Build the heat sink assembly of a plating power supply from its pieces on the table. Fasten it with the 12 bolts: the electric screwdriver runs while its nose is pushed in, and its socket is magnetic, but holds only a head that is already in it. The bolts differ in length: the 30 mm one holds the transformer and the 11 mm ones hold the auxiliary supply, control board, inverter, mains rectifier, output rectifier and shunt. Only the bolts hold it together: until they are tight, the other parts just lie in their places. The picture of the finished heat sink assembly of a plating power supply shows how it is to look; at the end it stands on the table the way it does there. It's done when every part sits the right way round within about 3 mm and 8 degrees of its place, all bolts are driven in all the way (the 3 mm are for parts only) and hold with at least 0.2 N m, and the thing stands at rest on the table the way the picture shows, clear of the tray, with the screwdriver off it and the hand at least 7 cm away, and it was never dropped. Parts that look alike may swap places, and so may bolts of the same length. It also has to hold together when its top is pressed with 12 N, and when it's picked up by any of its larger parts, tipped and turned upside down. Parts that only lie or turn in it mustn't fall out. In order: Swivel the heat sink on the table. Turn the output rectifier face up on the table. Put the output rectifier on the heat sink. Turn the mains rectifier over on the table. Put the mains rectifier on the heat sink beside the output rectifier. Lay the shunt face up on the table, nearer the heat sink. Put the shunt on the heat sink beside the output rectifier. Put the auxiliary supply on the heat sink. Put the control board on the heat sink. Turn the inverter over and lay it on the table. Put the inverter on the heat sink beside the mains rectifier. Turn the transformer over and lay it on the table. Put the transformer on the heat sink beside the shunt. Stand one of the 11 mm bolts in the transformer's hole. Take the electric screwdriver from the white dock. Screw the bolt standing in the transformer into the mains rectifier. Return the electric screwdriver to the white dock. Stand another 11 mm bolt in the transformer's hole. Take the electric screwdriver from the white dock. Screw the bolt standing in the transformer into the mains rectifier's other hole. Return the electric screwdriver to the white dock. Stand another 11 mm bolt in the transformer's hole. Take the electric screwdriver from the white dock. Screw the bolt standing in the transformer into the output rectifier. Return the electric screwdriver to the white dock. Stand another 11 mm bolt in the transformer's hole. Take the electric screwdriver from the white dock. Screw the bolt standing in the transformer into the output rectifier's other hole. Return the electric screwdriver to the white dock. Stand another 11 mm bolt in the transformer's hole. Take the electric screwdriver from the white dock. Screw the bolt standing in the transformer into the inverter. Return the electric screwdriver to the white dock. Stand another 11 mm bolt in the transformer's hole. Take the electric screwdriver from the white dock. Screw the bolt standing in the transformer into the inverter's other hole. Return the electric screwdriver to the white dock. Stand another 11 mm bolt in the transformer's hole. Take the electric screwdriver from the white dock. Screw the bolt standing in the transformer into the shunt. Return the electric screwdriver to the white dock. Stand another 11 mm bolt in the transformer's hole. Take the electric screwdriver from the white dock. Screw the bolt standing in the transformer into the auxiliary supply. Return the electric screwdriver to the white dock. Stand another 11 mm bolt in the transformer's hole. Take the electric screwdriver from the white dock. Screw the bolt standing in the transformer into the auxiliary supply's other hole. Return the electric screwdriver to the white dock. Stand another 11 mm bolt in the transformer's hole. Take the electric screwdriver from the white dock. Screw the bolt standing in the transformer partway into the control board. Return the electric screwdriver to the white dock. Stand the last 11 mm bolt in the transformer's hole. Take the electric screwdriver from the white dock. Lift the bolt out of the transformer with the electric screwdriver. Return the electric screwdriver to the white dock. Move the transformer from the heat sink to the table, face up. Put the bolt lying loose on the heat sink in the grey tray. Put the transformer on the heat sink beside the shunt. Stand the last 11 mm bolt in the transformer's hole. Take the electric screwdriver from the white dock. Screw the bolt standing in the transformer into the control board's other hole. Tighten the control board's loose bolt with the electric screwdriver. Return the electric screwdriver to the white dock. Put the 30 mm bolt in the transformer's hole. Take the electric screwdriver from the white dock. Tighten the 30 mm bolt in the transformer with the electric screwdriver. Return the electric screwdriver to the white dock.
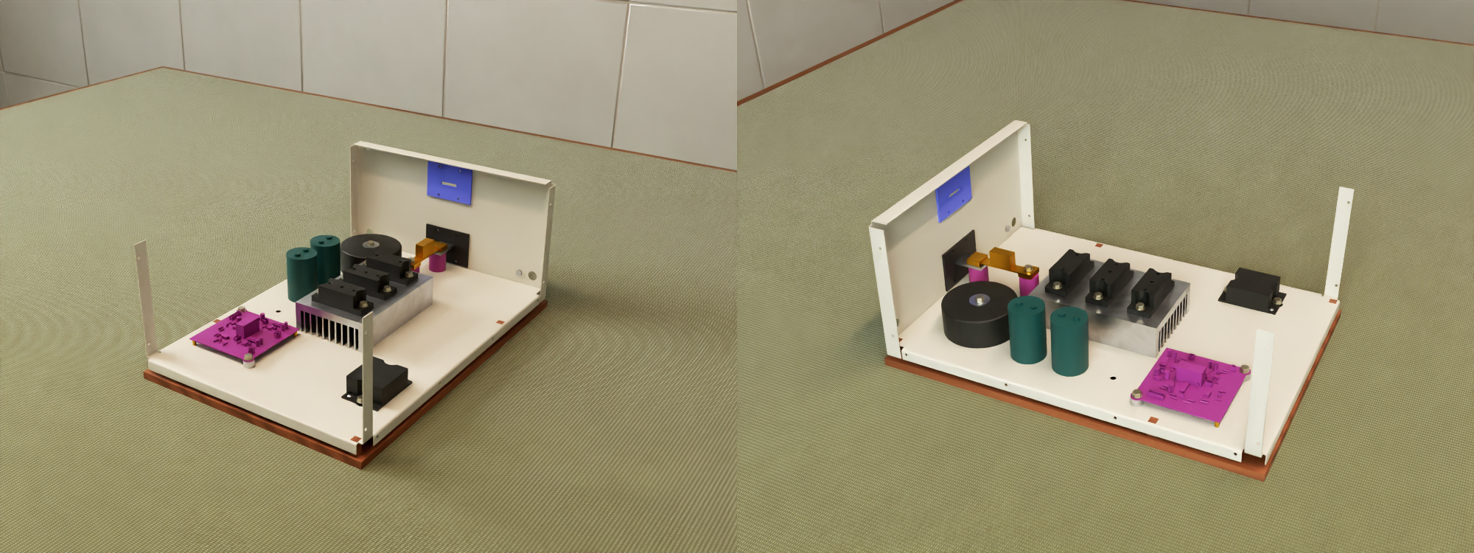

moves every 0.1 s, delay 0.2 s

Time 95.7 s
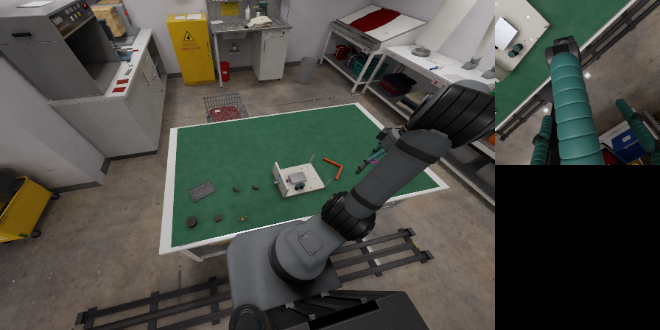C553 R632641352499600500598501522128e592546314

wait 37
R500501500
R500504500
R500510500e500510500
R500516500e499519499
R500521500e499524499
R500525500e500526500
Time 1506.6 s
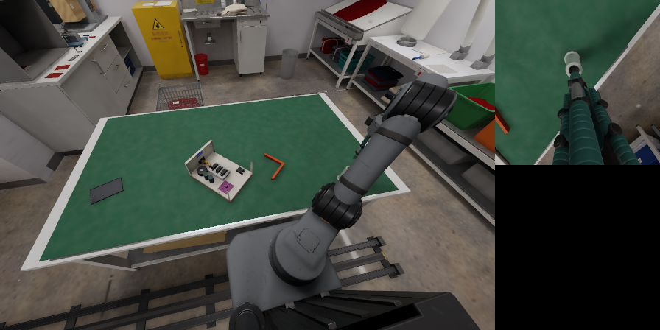C553 R631645373501600500600499494030e593552332

R498520500
R499514500
R499508500
R500504500
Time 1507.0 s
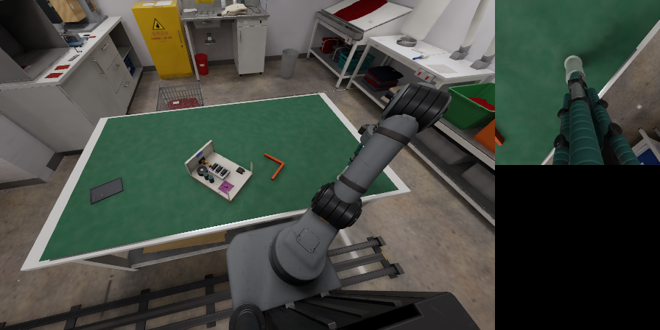C553 R631657374501600500600499494030e595555334

R500501500
R500500500
hold
hold
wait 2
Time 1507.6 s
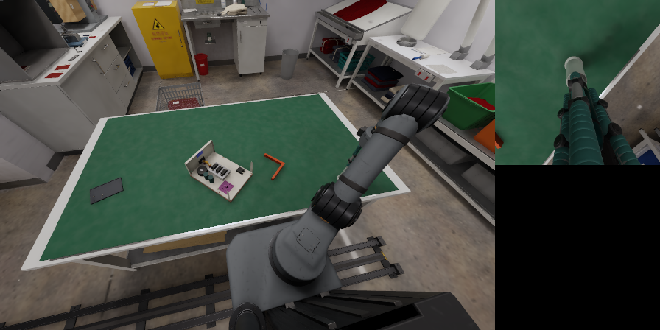C553 R631659374501600500600499494030e596556335

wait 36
R500500500500500500528
hold
hold
hold
hold
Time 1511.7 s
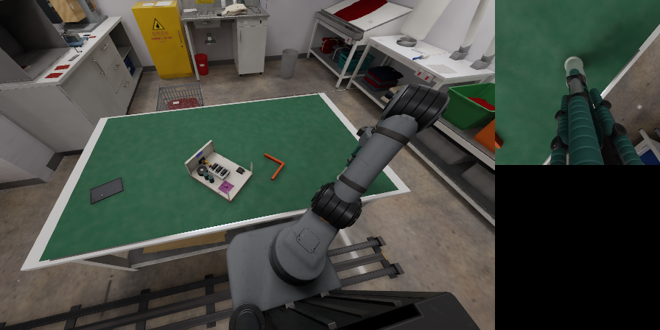C553 R631659374501600501600499494045e596556335

hold
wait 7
R500499500
R500498500
R500491500
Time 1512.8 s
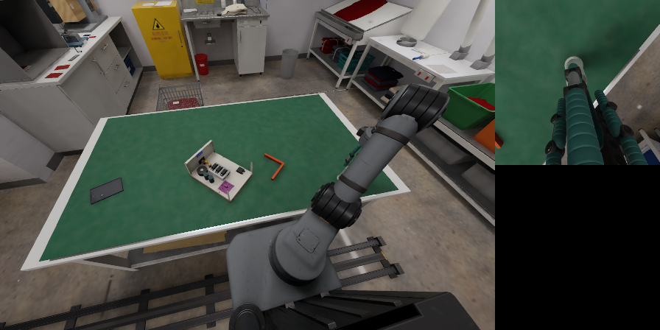C553 R631659374501600500600499494058e596556335

R500483500
R499473500
R499464500
R500459500
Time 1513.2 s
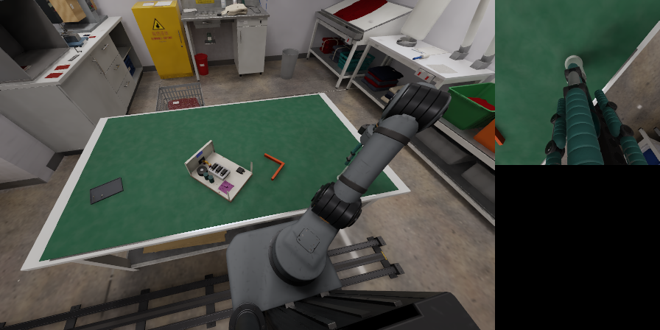C553 R631655374501600501600499494058e595555334

R500458499
R497460499500499500500
R491464499500498500500
R480473500499496500500
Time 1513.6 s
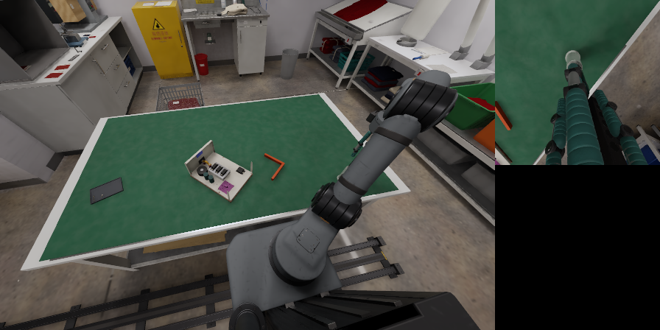C553 R631638374501600501600499494058e592551330

R469482500499494500500
R458492500499492500500
R452498500499491501500
R450500500499490501500e475490488
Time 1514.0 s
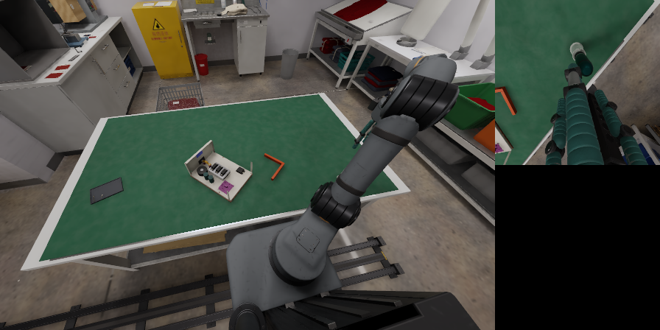C553 R623626373502600501600498500058e584547327

R450500500499490500500
R451500499499490500500
R450500500499490501500
R450501500499490501500
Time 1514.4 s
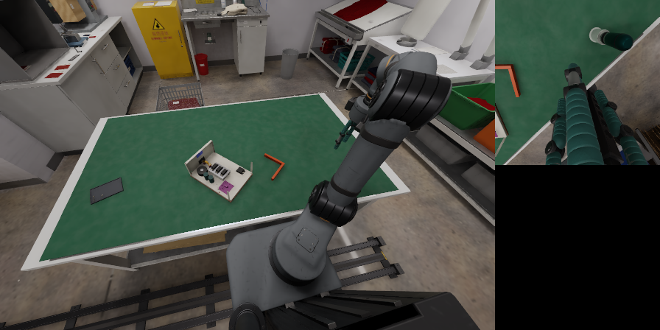C553 R601625373502600501599498515058e572542321

R451501499500490501500
R451502499500491501500
R451503499499491501500
R455507499499491501500
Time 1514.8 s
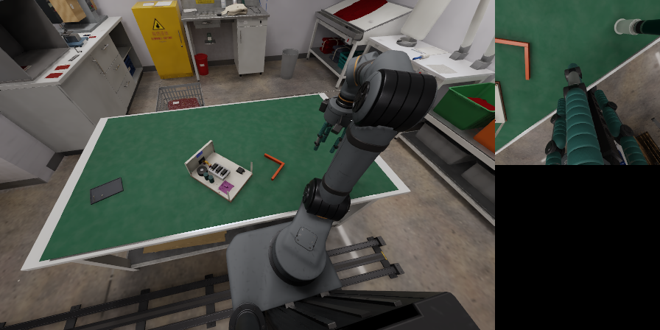C553 R580626373502600501595498530058e561540317

R460510500499492501500
R471509500500494501500
R482507500500496501500
R492503499
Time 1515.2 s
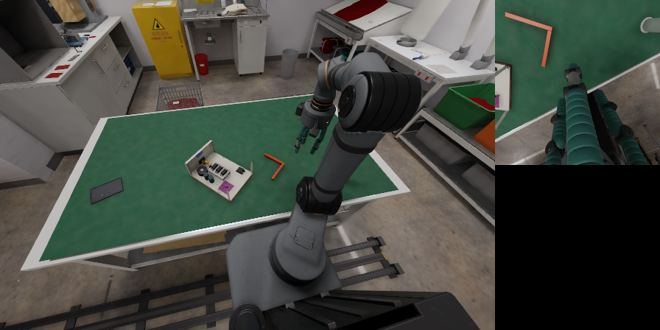C553 R560628372502600500591498542058e554539315

R498501500
hold
R500500500
hold
